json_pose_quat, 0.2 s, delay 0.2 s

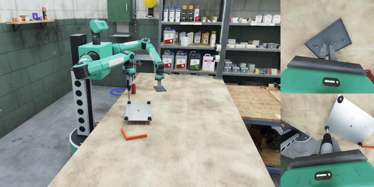R 442 -354 207, -1 -1 -100, 72 -69 0, 31. L 617 155 27, 0 0 -100, -38 -93 0, 9. Base. Camera 854 -1918 720, -19 92 -35, 98 20 0
{"right": {"position": [0.442, -0.354, 0.207], "rotation": [0.002, 0.920, 0.392, -0.004], "gripper": 0.031}, "left": {"position": [0.617, 0.155, 0.027], "rotation": [0.001, 0.981, -0.192, -0.001], "gripper": 0.009}, "base": [0.000, 0.000, 0.000]}

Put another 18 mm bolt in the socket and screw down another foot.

{"right": {"position": [0.442, -0.354, 0.208], "gripper": 0.021}, "left": {"position": [0.616, 0.155, 0.025], "rotation": [0.001, 0.981, -0.193, -0.001], "gripper": 0.010}}
